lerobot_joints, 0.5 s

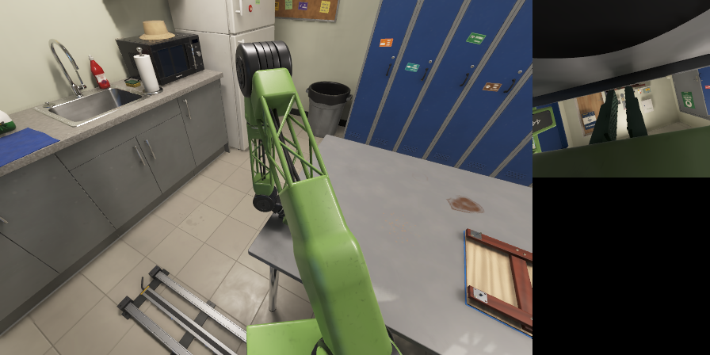R joints -14 52 136 -60 59 8, 525 -64 15, -30 -84 -45, 94 -34 0, 14. Torso joints 580. Base. Head -5 42. Camera 23 187 748, 74 -7 -67, -9 -100 0
{"j1.pos": -14.5, "j2.pos": 52.2, "j3.pos": 136.0, "j4.pos": -59.7, "j5.pos": 58.6, "j6.pos": 8.0, "grip.pos": 13, "t1.pos": 580.0, "forward.pos": 0.0, "left.pos": 0.0, "turn_left.pos": 0.0, "pan.pos": -5.1, "tilt.pos": 42.0}

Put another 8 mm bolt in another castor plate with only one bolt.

{"j1.pos": -14.2, "j2.pos": 52.8, "j3.pos": 135.7, "j4.pos": -59.5, "j5.pos": 58.5, "j6.pos": 8.2, "grip.pos": 0, "t1.pos": 579.8, "forward.pos": 0.0, "left.pos": 0.2, "turn_left.pos": 0.0, "pan.pos": -4.9, "tilt.pos": 42.1}
